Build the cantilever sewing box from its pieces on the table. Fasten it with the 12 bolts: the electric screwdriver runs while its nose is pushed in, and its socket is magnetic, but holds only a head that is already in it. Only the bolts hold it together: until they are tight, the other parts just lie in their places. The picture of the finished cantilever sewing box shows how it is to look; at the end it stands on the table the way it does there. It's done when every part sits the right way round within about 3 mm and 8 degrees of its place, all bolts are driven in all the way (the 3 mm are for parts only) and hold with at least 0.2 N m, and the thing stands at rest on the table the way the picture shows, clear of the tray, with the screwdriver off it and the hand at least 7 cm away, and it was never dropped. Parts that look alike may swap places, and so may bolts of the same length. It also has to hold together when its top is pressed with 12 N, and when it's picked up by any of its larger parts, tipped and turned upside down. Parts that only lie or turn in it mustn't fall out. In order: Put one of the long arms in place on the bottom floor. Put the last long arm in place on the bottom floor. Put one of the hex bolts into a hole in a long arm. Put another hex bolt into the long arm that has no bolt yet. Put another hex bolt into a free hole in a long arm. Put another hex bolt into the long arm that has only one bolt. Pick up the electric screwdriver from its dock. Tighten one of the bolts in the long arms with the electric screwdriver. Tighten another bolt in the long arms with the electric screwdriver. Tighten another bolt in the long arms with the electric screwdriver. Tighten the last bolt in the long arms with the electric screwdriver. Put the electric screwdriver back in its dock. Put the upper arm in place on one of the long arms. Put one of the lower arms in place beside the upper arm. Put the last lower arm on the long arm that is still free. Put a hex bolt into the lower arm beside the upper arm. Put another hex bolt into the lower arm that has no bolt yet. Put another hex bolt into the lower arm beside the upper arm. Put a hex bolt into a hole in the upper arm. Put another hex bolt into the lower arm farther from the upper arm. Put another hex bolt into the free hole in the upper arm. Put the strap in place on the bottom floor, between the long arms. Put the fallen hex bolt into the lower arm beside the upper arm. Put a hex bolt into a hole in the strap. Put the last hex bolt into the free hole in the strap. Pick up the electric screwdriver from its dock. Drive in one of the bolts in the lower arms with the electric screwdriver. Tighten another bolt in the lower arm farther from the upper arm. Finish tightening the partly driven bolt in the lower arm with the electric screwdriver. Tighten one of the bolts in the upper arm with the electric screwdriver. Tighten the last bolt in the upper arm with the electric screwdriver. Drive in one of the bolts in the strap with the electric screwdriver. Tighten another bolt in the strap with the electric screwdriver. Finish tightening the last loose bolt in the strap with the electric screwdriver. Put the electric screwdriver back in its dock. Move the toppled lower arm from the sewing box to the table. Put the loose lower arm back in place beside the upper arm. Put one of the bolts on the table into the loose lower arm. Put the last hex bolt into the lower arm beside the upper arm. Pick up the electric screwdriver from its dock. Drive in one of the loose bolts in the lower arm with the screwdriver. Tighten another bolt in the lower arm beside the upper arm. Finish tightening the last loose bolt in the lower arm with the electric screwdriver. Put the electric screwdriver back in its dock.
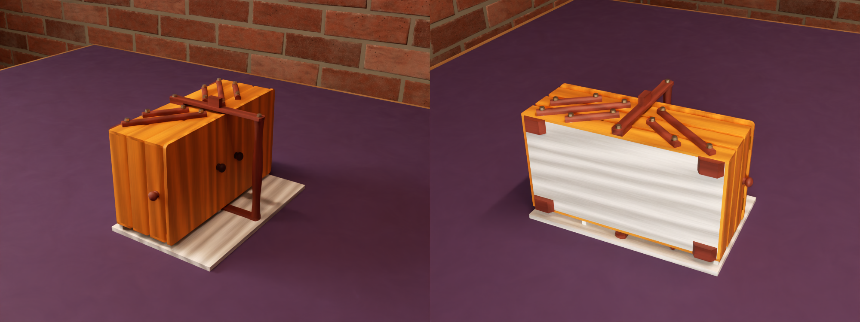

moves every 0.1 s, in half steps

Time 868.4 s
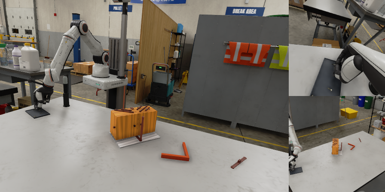C517 R323622515491596474430512571000t524558655i526577657m509562604r486557593l470556584e378477573

R501496496i500498500m500500498r500500498l500500498
R501498496
R501498498
R499498498
